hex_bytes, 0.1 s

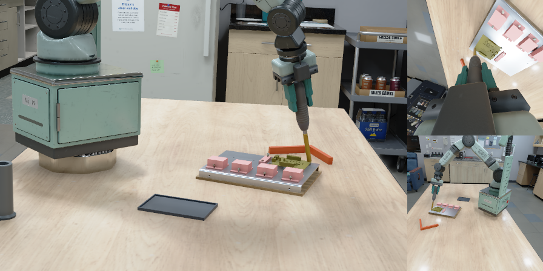R 246 309 1602, 25 94 25, -90 32 -29, 31. Camera 502, 1 24 97, 100 -4 0

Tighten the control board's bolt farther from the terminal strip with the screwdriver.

7F77F47D5800800800FFF
